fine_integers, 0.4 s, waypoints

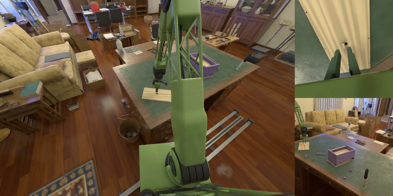R 677 37 40, 0 0 -100, -97 23 0, 19. Base. Head -5 50. Camera 17 188 737, 64 -6 -77, -9 -100 0
67690,3736,4009,-19460,24649,54,1947,0,0,0,-877,8741

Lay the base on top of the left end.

67631,3271,293,-19461,24651,49,1947,1,-4,0,-886,8741
